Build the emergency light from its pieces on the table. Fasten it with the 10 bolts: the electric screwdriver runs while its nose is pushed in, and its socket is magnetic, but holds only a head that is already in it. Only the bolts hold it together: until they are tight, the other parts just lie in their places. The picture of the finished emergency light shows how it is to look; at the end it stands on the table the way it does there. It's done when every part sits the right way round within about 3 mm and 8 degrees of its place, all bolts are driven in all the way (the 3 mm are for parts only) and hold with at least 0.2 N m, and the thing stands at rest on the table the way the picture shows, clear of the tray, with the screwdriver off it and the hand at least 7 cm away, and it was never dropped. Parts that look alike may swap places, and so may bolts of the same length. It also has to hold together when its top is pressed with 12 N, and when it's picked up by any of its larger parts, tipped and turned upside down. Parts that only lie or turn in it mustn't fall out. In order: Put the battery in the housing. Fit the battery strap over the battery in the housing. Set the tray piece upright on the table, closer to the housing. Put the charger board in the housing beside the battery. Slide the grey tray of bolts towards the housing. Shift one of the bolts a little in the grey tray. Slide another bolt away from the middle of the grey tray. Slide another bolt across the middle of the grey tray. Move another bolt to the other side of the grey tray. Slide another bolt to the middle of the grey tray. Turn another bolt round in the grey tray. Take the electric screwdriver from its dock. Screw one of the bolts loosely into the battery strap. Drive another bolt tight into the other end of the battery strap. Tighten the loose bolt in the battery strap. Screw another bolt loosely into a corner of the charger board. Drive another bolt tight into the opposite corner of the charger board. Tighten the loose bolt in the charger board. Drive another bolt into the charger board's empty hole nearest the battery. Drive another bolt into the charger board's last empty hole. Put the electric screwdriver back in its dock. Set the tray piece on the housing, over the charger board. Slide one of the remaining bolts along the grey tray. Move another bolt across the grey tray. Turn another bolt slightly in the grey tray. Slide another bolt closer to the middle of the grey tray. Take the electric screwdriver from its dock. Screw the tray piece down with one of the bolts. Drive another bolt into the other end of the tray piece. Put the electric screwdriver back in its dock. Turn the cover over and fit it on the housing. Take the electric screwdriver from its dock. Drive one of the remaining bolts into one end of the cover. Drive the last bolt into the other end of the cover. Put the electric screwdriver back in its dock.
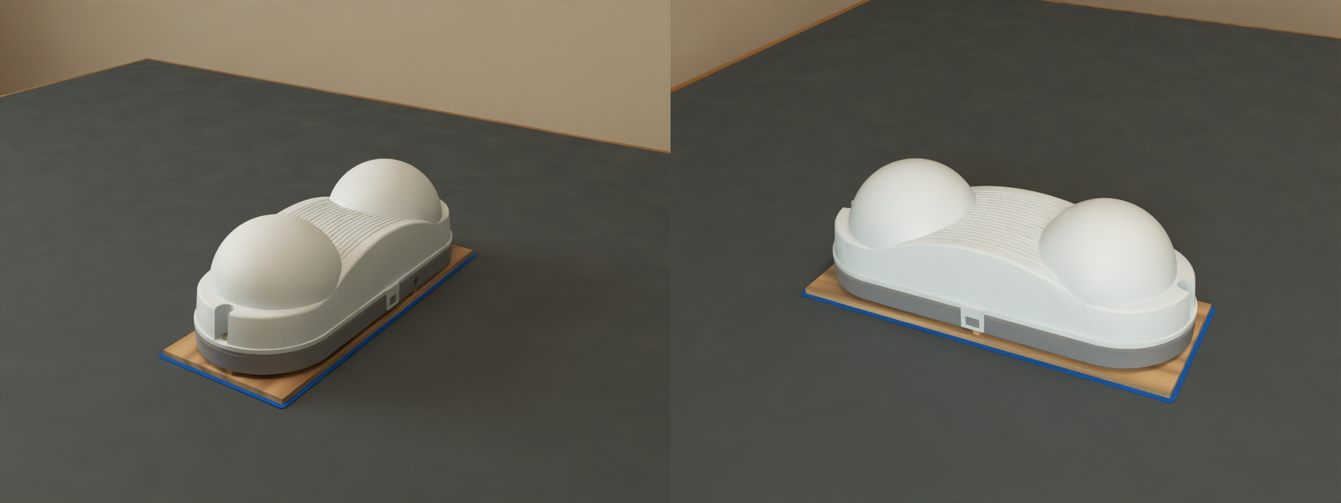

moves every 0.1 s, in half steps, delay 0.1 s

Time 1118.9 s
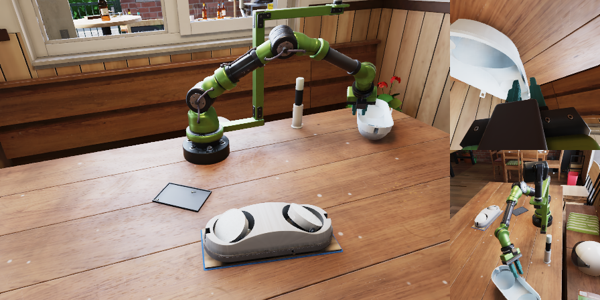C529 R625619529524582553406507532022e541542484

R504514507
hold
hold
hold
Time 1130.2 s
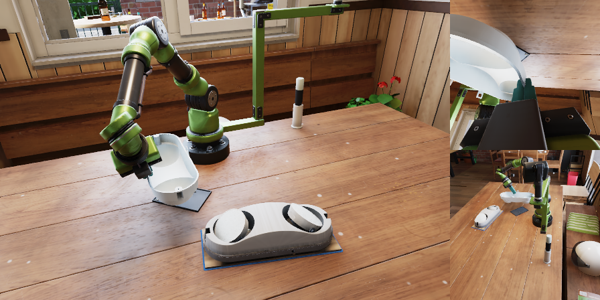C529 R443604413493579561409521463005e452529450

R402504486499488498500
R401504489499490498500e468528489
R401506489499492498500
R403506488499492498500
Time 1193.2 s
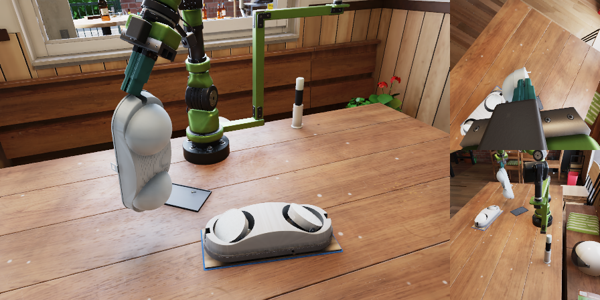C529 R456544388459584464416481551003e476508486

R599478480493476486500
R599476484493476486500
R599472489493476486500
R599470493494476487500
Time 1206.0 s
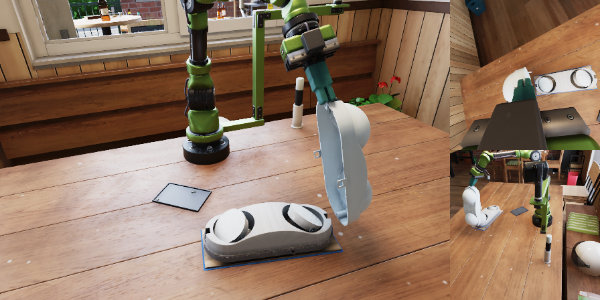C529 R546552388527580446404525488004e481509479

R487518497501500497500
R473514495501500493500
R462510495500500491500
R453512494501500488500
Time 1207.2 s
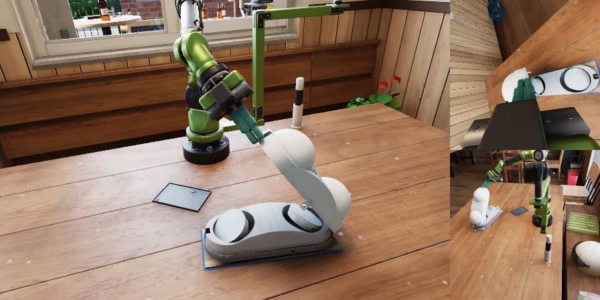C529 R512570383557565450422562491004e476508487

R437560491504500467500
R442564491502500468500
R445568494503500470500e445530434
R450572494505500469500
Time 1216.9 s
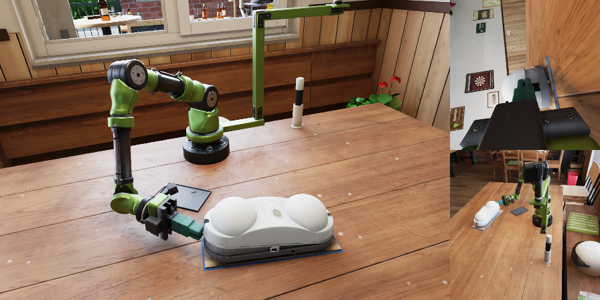C529 R482624380588509454490599499004e438550440

R500510500
hold
R500500500
hold
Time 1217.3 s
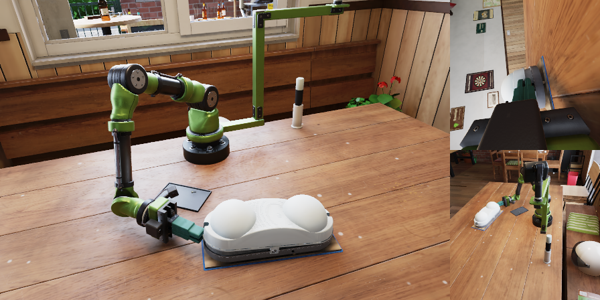C529 R481627380588509454490600500004e438551439

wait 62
R500500500500500500515
R500500500500500500505
hold
hold
R498498501499500498500
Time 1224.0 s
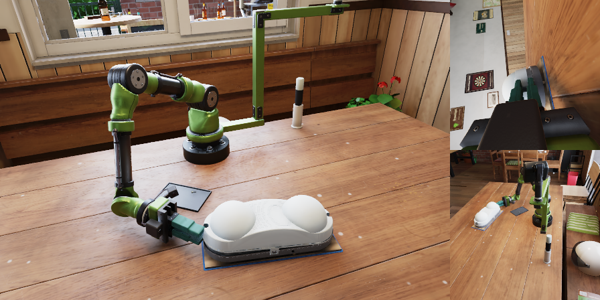C529 R481627380588509454490599500015e438551439

R497498499498500505500
R497500499499500516500
R497500499497500521500
R497504499497500521500
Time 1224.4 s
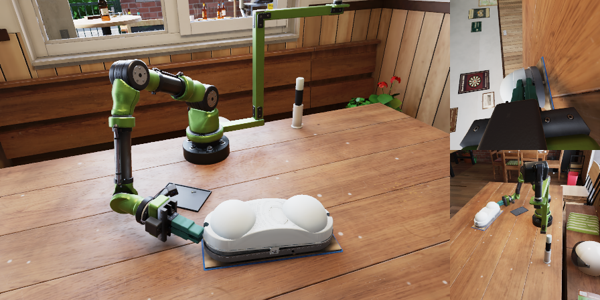C529 R481627380587515453483598499007e439549439

R500506500499500521500
R498506501497500517500
R498508501497500513500
R500508500499500512500
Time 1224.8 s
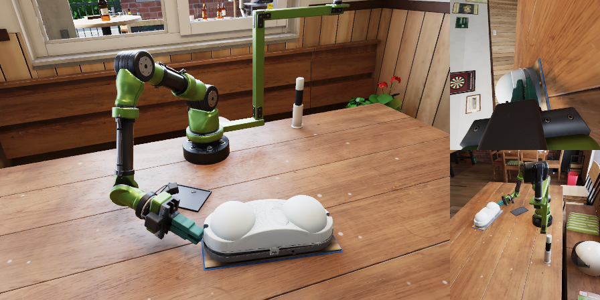C529 R481628380585525453470595497007e443544440

R500506500500500509500
R497506499499500507500
R497506499
R498504501500500504500
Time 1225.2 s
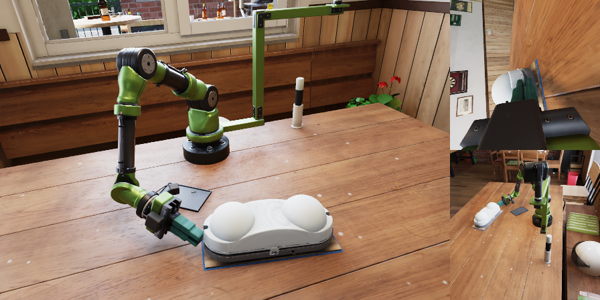C529 R480629380583531453463593496007e445542440

R496504500
R496504500
hold
hold
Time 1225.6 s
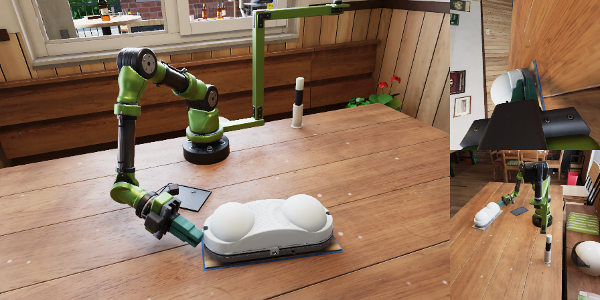C529 R480630380582532453462592496007e445542440

hold
hold
hold
R500500500
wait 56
R487494497
R464486495
R466466499504494503493
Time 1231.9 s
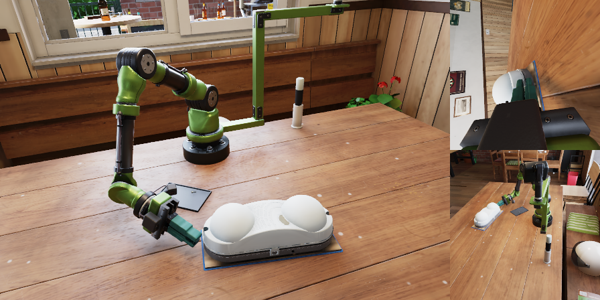C529 R478629379582532453461592496007e445542441

R494438505509482509500
R529426510514472515500
R556428514520466522500
R573436517520466528500
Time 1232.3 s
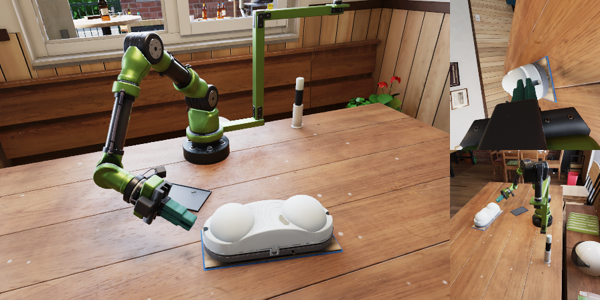C529 R479616381585543469454589497000e449534445

R577440520518468531500
R580444521514470533500
R580448521512472537500
R579450519506474539500
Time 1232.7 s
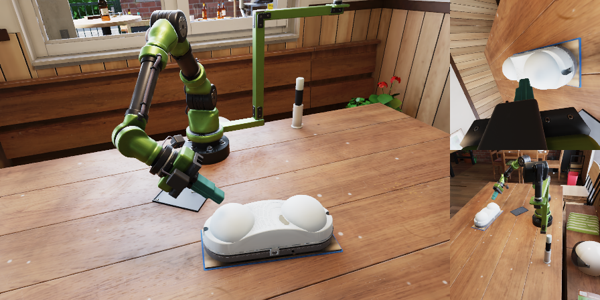C529 R496603385575566496434575494000e465524451

R580452514500478540500
R580474505494482541500
R576512491488484539500
R564544484485488537500
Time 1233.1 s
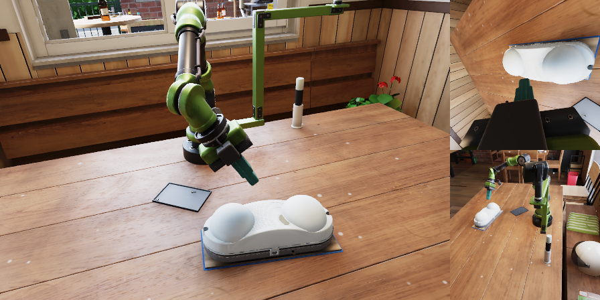C529 R514596387551586504416551481000e479518457

R546562484480492532500
R528564488482494522500
R513560494488496512500
R505550497494498505500
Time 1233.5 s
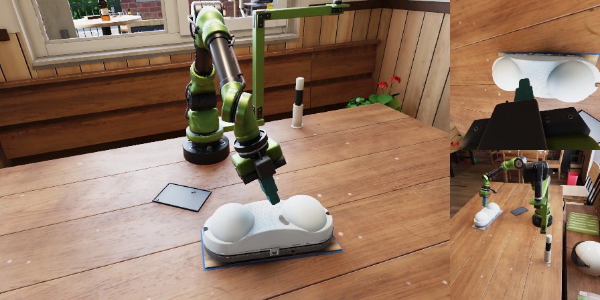C529 R523609384532595496409529470000e488520456

R502540499496500502500
R503528501
R501516502
R500510500
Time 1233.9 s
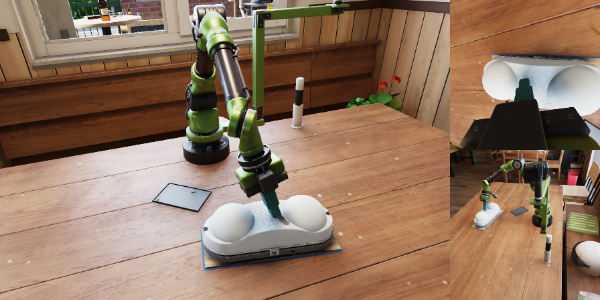C529 R523617384530595494409527469000e490522453

R499508498
R500506500
R500508500
hold
R500508500
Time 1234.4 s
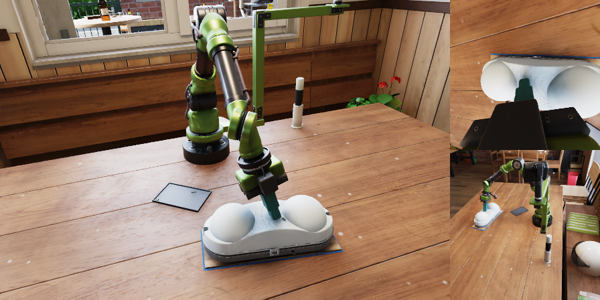C529 R523618384530595493409527469000e490522453

hold
hold
R500508500
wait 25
R500510500
hold
hold
hold
hold
hold
R500510500
hold
hold
hold
hold
hold
hold
hold
hold
hold
hold
hold
hold
hold
hold
hold
hold
R500510500
hold
hold
hold
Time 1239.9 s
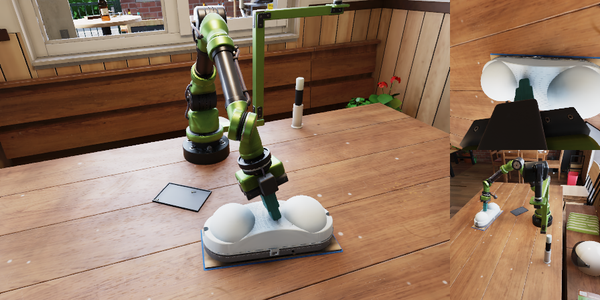C529 R523618384530595494409527469000e490522452

hold
R501510502
hold
hold
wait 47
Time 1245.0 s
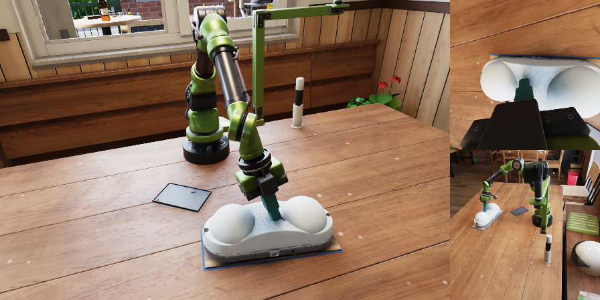C529 R523618384530595493409527469000e490523452

hold
hold
hold
hold
hold
hold
hold
hold
hold
hold
hold
hold
hold
hold
hold
hold
hold
hold
hold
hold
hold
hold
hold
hold
hold
hold
hold
hold
hold
hold
hold
hold
hold
hold
hold
hold
hold
hold
hold
hold
hold
hold
hold
hold
hold
hold
hold
hold
hold
hold
hold
hold
hold
hold
hold
hold
hold
hold
hold
hold
hold
hold
hold
hold
hold
hold
hold
hold
hold
hold
hold
hold
hold
hold
hold
hold
hold
hold
hold
hold
hold
hold
hold
hold
hold
hold
hold
hold
hold
hold
hold
hold
hold
hold
hold
hold
hold
hold
hold
hold
hold
hold
hold
hold
hold
hold
hold
R501512502
R501514502
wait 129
R501506502
R500494500
R500474500
R500452500500500500540
R509438513500496500540
R522434536498490501540
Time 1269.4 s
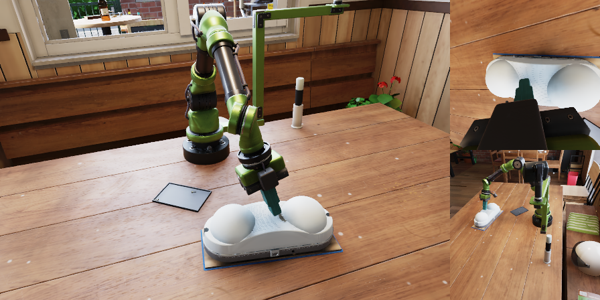C529 R523613384530595494409527469000e490521454

R534446559498476505540
R543462577499464507540
R550476587497452508540
R551484589497444508500
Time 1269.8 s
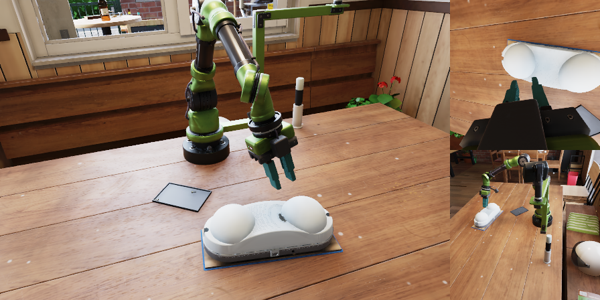C529 R530601396528596497414524454037e489515465

R550488587499442507500
R552488586501440506500
R552490588503440505500
R552488588502440504500
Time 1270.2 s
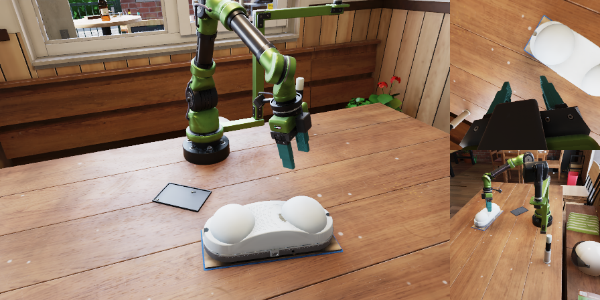C529 R541598416522597507442519421062e490512473

R551490589503440501500
R551490589504442500500
R549490590504442500500
R545490591505440497500
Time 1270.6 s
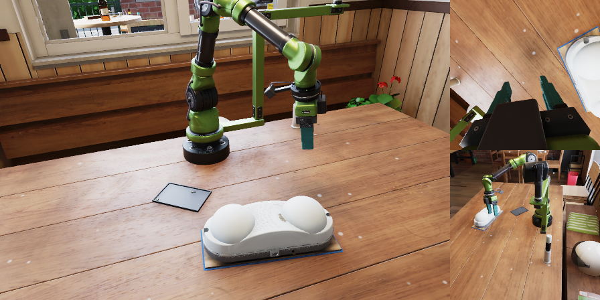C529 R553596436515597517482520404062e492511476

R539490592506440495500
R534488595508442494500
R528488598510442493500
R522488598509442491500
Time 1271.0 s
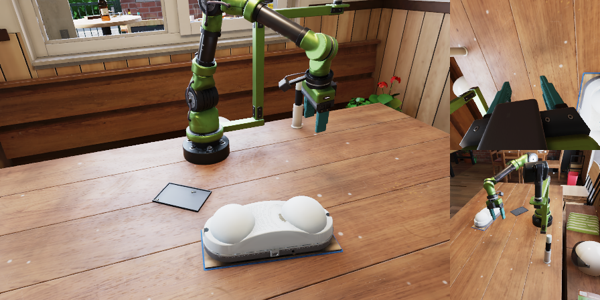C529 R561593457507596526528524407062e494511479

R518490600511442490500
R515492602513444489500
R514492600513444489500
R511490599513444487500
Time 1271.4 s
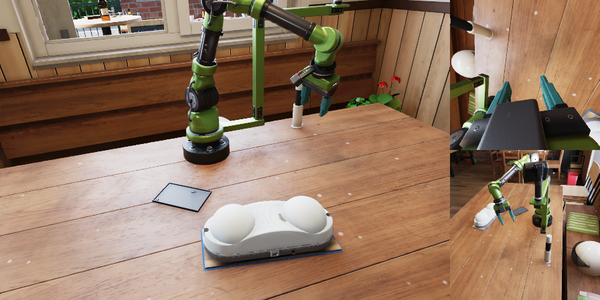C529 R566591479501593536567526430062e496511481

R511488599514444484500
R510488602516446483500
R511490599516446483500e522506505
R512492601518446482500
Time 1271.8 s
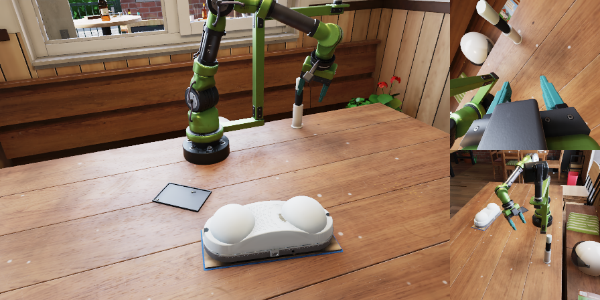C529 R568588501494589544592523468062e498512482

R510492602519448479500
R510494600519450479500
R509500598518456482500
R506508598514464484500
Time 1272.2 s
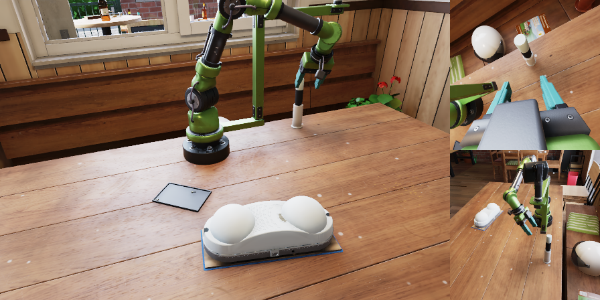C529 R570587524486584552599510510062e505514482

R501522587510478488500
R495536572506490495500
R493544553504496498500
R493546539
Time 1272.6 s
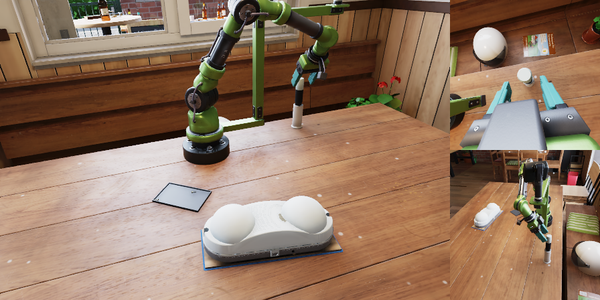C529 R570592543483581556596500530062e513518482

R495542529
R494534523
R495522513
hold
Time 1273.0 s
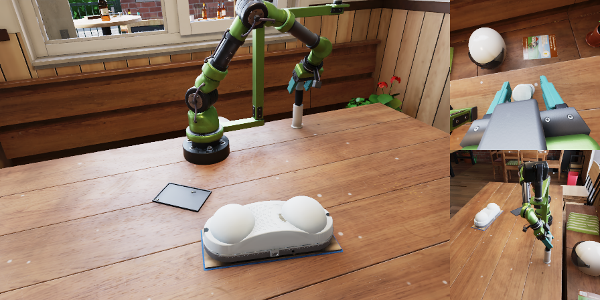C529 R569601550482581556595500530062e518520483

hold
hold
hold
R500500500
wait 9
R497504504
R496510506503500501500
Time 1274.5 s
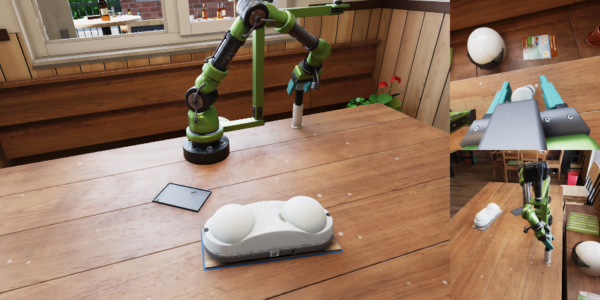C529 R569602551483581556595500530062e518520483

R497512508504500500500
R496512506504500500500
hold
R499502503
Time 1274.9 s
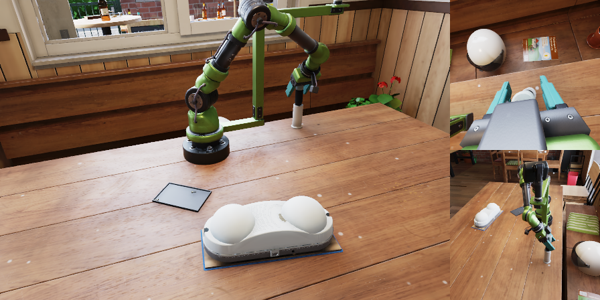C529 R568604552482579558595499530062e520521483

hold
R500500500500500500460
R499500498500500500460
R500500500500500500460
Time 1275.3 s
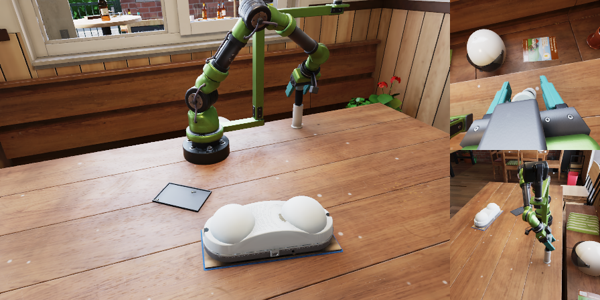C529 R568604552482579558595499530062e520522483

R500500500500500500460
R500500500500500500460
R500500500500500500465
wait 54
R500498500
R500486500
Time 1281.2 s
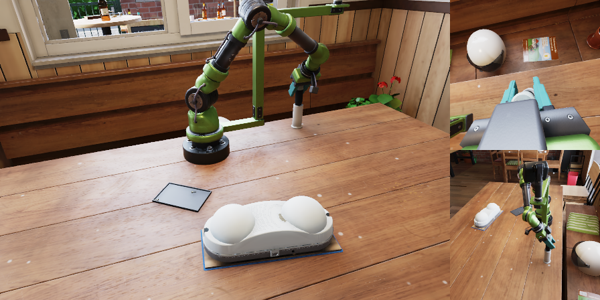C529 R568604553482579558595499530035e520522483

R499470498
R502450495505500502500e479486504
R504440489511500504500
R507436483513500505500
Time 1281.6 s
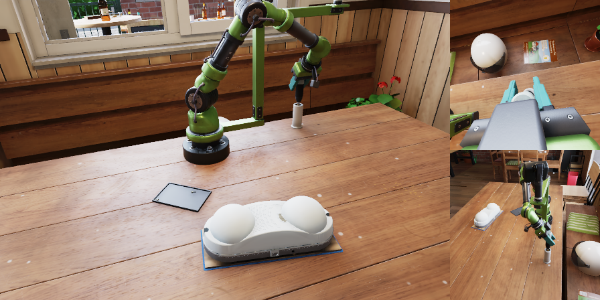C529 R568596552482577561595499530035e517520483

R508434480518500505500
R506438477519500506500
R506440477517500507500
R497438472512500505500
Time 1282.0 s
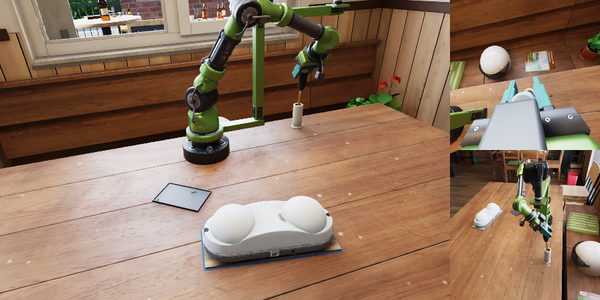C529 R569582547479568570596499529035e513518479

R485440465
R470458453499502507500
R456480439495506513500
R451498433495508518500
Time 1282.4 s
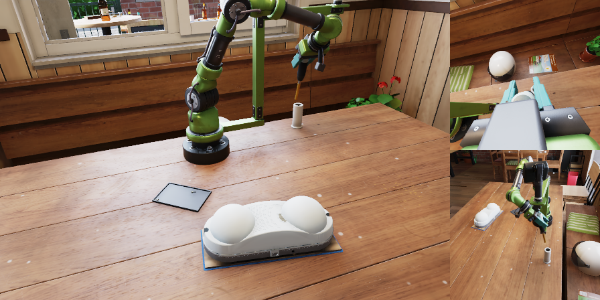C529 R565572538477565572596503528035e506515478

R452510435493510521500
R455518435492510524500
R456520435492510524500
R456522435492512524500
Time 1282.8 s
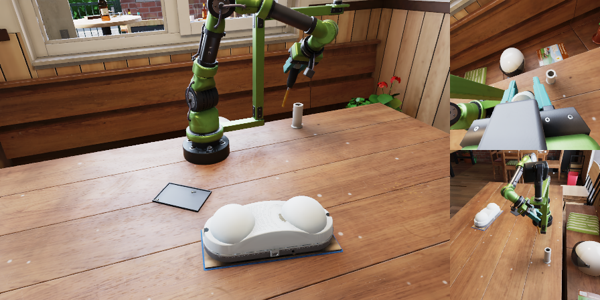C529 R555574523473565571596520519035e497512478

R456526435491512522500
R454526434489510523500
R454526434490510525500
R454526434490512525500
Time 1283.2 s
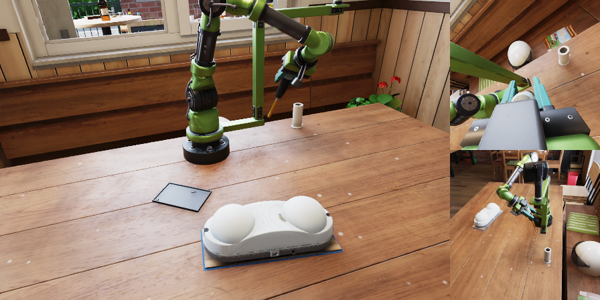C529 R545579509468564570593537509035e493511478

R453528432489512523500
R455530431489510523500
R453532432489510523500
R452532430489510523500
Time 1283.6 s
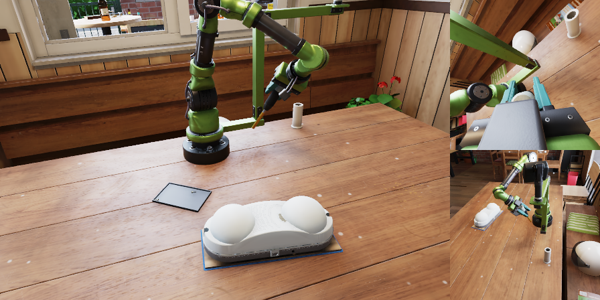C529 R535585494463563568585552498035e491511475

R451530428489510523500e501506479
R452532430489512523500
R450534431487510522500
R449534429487510522500
